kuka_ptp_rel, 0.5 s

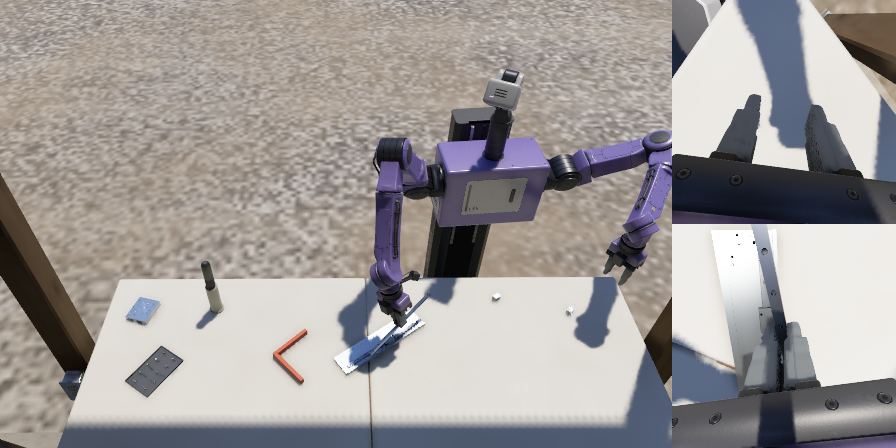R joints 154 21 -14 110 17 -46 36, 471 -352 93, 10 23 -97, 75 62 23, 9. L joints 170 65 13 124 -41 -93 5, 400 330 151, 0 -1 -100, 87 50 -1, 44. Torso joints 645. Base. Camera 1464 -602 1486, -72 4 -70, 8 100 -2

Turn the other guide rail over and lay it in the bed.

R: PTP_REL {A1 -10.56, A2 -3.20, A3 -2.90, A4 -4.08, A5 -1.68, A6 5.36, A7 3.18}
R: GRIP(0.1)
L: PTP_REL {A1 0.23, A2 0.17, A3 -0.19, A4 0.21, A5 -0.36, A6 -0.12, A7 0.29}
